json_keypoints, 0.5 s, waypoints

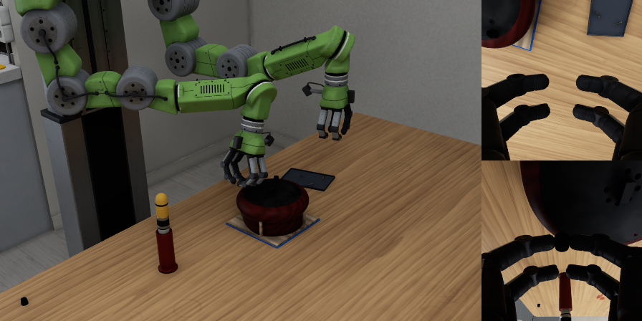R 444 76 116, 0 -31 -95, 100 0 0, 12, tips 19 -13 131, 18 15 131, -18 12 130, -18 -12 130. L 570 313 211, 0 0 -100, -30 95 0, 26, tips 18 21 130, 18 -21 130, -18 -20 130, -18 21 130. Base. Camera 1472 -934 883, -64 63 -43, 72 70 -4
{"right": {"points": [444.1, 113.4, 230.2, 427.7, 75.9, 116.3, 459.7, 75.9, 116.2], "thumb": [18.8, -13.2, 130.8], "index": [18.4, 14.8, 131.1], "middle": [-18.4, 11.9, 129.9], "ring": [-18.4, -11.6, 129.9]}, "left": {"points": [570.1, 313.1, 330.6, 563.1, 334.8, 210.5, 576.9, 290.7, 210.6], "thumb": [18.5, 21.4, 130.2], "index": [18.4, -20.8, 130.5], "middle": [-18.4, -20.5, 130.2], "ring": [-18.4, 20.7, 130.3]}, "base": [0.0, 0.0, 0.000]}

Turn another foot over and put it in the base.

{"right": {"points": [444.5, 114.4, 215.7, 429.3, 78.9, 101.2, 458.1, 78.9, 101.0], "thumb": [18.8, -12.2, 130.4], "index": [18.4, 12.9, 130.4], "middle": [-18.4, 12.1, 129.9], "ring": [-18.4, -11.7, 129.8]}, "left": {"points": [570.1, 313.0, 330.6, 563.0, 334.7, 210.6, 576.9, 290.5, 210.7], "thumb": [18.5, 21.7, 130.7], "index": [18.4, -20.8, 130.4], "middle": [-18.4, -20.1, 130.0], "ring": [-18.4, 20.9, 130.4]}}
